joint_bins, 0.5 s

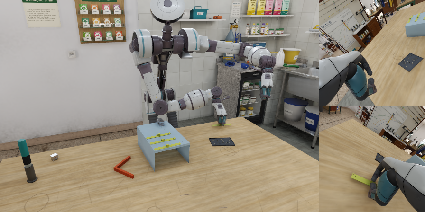R joints 34 -9 -75 93 -25 -107 85, 408 303 16, 4 -1 -100, 95 -32 4, 0, tips 24 46 132, 27 70 135, 9 56 79. L joints 51 82 -41 110 85 -51 -6, 615 451 274, 0 0 -100, -87 50 0, 1, tips 24 -43 133, 27 -74 135, 9 -54 92. Torso joints 530. Base. Camera 1628 -609 752, -88 31 -37, 33 94 -1

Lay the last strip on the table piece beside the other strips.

147 134 116 141 150 113 138 1 128 128 128 128 128 128 128 128 128 128 128 128 128 128 128 128 2 128 128 128 128 128 128 128 128 128 128 128 128 128
